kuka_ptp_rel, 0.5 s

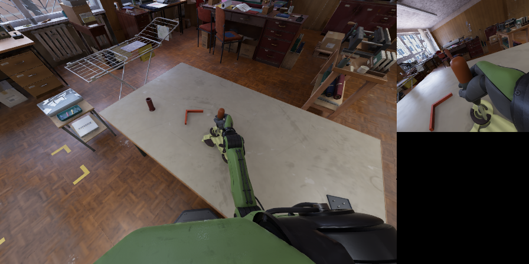R joints 5 2 102 -37 68, 613 -147 924, 67 54 -51, 66 -74 10, 1, tips 15 46 122, 23 62 123, 6 60 123, -10 45 57. Torso joints 742. Base. Head -5 54. Camera 123 -6 1488, 59 -5 -81, -9 -100 0

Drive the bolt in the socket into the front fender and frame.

PTP_REL {A1 0.08, A2 -0.19, A3 0.00, A4 -0.06, A5 -0.18}
GRIP(0.0)
